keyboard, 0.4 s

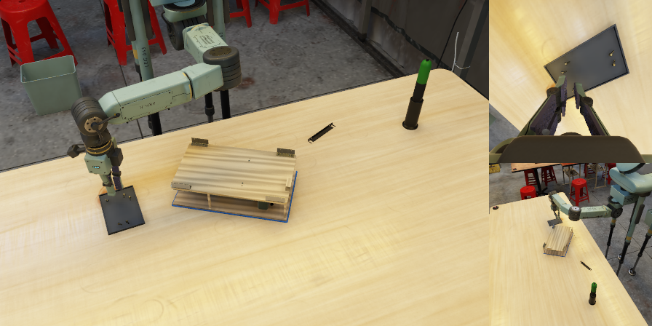R -376 897 879, -1 100 5, -13 5 -99, 12. Base. Camera 1713, -2 68 73, 100 3 0

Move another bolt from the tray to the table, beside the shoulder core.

> f5 s11 k2 e14
